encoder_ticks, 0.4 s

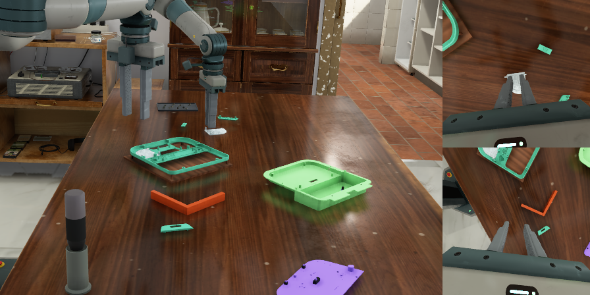R joints 86 66 -91 130 -94 88 4, 454 -331 231, 0 1 -100, 87 -50 0, 40. L joints 76 36 -103 85 -100 68 -109, 641 237 34, 0 0 -100, -32 95 0, 19. Torso joints 764. Base. Camera 600 -1763 654, 4 94 -33, 100 -3 4
3030,2803,1017,3529,980,3045,2092,40,2917,2458,872,3019,909,2822,813,19,764,0,0,2048

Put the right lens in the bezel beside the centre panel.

3030,2803,1017,3529,980,3045,2092,40,2900,2446,870,2994,907,2811,803,19,764,0,0,2048
